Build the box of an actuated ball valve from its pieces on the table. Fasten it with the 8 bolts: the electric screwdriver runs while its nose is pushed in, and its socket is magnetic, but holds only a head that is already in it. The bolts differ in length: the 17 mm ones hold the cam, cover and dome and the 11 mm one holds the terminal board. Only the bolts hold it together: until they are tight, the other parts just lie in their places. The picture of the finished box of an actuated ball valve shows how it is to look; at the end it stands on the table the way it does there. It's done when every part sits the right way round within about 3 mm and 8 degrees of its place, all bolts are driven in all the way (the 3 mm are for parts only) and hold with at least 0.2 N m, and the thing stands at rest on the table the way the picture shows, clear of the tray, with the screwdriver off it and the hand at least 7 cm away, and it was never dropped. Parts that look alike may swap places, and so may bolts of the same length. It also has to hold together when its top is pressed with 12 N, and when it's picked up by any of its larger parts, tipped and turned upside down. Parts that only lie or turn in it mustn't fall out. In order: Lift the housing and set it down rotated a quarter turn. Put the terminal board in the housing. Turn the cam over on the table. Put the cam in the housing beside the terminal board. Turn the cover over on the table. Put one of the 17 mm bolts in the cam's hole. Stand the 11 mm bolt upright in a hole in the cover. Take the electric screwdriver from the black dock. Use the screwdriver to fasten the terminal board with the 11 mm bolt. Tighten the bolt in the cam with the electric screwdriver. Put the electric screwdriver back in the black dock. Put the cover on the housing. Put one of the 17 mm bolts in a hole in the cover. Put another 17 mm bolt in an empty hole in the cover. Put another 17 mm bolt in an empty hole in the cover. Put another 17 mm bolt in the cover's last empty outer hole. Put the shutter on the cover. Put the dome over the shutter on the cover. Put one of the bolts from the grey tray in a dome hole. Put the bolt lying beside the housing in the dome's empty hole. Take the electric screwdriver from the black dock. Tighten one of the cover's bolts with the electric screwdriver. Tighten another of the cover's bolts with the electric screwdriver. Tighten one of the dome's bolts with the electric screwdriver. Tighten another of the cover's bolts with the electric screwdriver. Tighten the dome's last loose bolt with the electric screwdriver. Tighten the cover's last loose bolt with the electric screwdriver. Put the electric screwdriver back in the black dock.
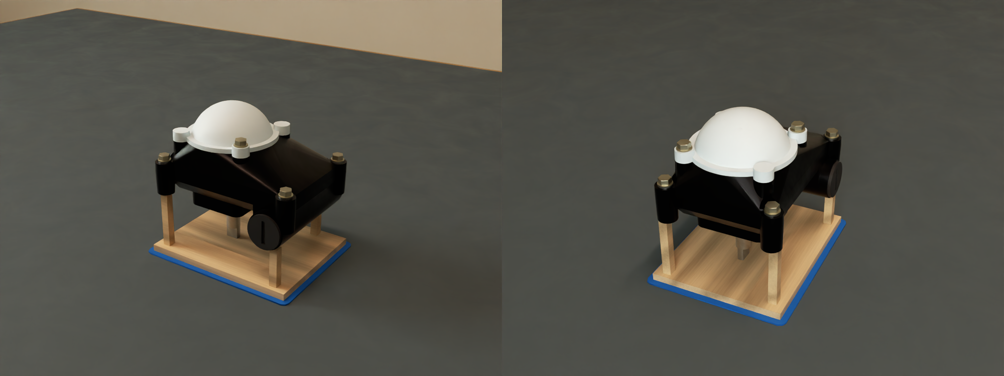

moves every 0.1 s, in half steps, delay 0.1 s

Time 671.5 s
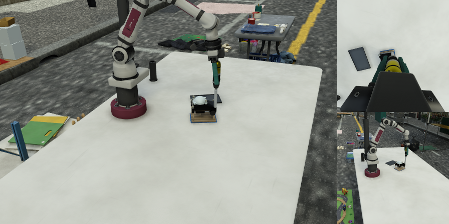C528 R546646584518598498479502402031

R500510500
hold
R500512500
hold
R500510500
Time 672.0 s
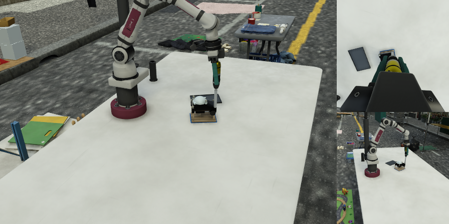C528 R546646584518598498479502402031

R500510500500500500500
hold
hold
hold
R500512500
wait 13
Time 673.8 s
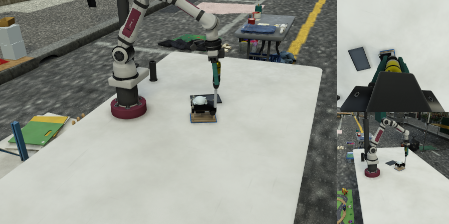C528 R546647584518598498479502402031

hold
hold
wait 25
R500494500
R500466500
R500450500
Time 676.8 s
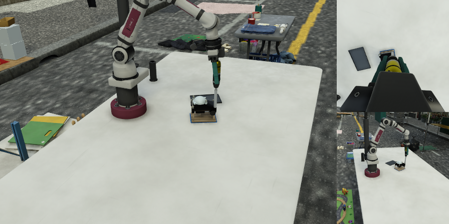C528 R546645584518598498479502402031

R500446500
R492456503
R478466506
R464478507
R456490507
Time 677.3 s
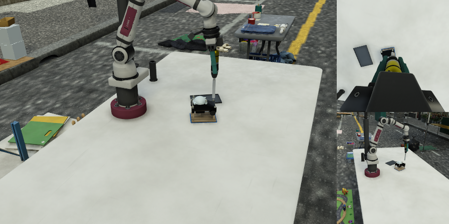C528 R543634585519598498479502402031

R464496507
R482498503
hold
hold
hold
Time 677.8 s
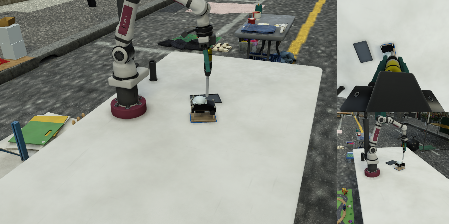C528 R538633586518598498479502402031

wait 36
R498500502
hold
R500502500
R498504500
R496506500
R496508500
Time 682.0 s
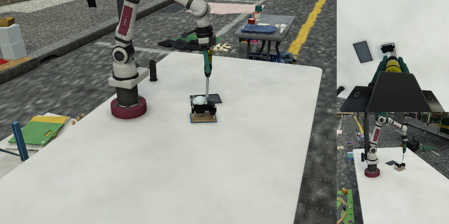C528 R537634586518598498479502402031

R496508500
R496508500
R498506500
R500508500
R500508500
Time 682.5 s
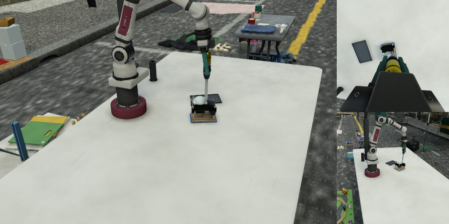C528 R536636586518598498479502402031

R498510500
R500508500
R500498500
hold
hold
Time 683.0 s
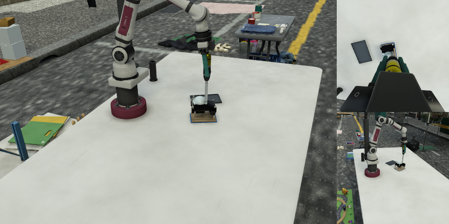C528 R536638586518598498479502402031

hold
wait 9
R500502500
R500506500
R500508500
hold
